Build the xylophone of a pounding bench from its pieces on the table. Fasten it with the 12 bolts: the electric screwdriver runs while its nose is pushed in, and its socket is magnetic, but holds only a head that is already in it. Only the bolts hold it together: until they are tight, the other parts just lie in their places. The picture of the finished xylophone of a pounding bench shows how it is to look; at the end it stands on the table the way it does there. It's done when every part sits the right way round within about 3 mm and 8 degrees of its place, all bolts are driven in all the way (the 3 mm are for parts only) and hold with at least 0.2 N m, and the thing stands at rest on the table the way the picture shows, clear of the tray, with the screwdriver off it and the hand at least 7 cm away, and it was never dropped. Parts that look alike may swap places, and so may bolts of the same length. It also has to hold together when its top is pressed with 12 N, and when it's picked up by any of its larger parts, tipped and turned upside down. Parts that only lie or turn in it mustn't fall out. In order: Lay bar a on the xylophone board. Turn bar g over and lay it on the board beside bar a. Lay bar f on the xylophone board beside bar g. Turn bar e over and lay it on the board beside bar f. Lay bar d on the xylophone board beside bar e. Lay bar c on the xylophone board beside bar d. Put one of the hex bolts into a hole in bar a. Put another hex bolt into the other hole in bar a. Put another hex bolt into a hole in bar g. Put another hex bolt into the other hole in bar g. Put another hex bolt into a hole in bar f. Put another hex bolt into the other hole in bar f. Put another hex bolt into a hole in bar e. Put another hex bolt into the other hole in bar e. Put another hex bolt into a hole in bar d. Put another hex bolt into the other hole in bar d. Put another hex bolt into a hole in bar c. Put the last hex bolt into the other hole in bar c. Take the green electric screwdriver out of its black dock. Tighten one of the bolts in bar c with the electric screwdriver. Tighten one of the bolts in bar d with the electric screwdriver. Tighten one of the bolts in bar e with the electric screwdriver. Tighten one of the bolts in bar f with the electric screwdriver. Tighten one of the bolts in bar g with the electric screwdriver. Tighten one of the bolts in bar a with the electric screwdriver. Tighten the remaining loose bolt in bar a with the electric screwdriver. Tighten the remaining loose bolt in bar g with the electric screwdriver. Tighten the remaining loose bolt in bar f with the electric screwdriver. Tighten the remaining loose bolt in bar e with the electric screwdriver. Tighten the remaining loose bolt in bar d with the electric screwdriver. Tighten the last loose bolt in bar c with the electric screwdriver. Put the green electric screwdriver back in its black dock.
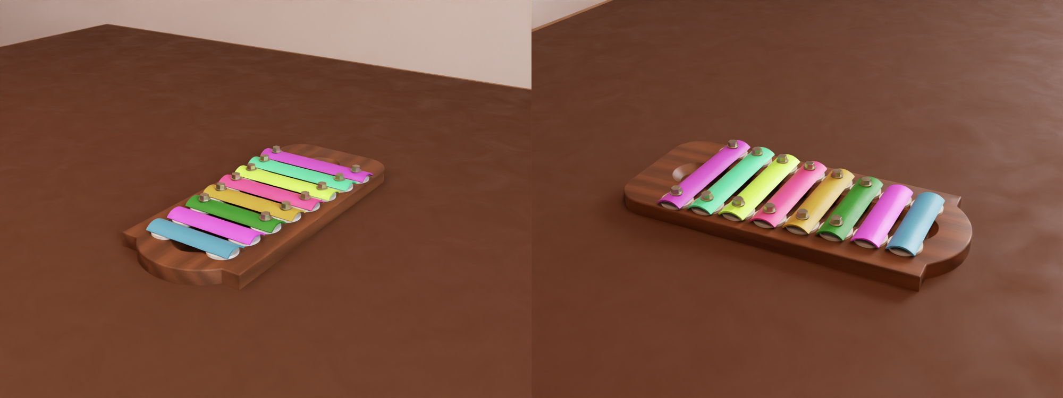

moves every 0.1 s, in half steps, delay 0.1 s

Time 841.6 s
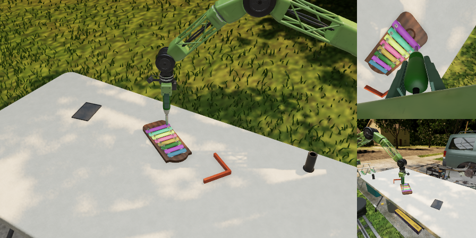C536 R487748619501600500501500600036e576611608

hold
R501508498
hold
hold
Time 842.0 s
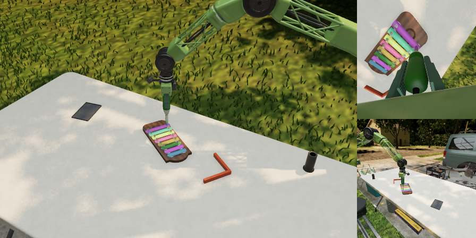C536 R487748619501600500501500600036e576611608

R498508499
hold
hold
hold
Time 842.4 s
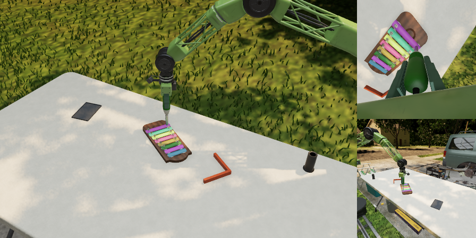C536 R487748619502600500501500600036e576612608

hold
R501502498
R501494498
R500490500
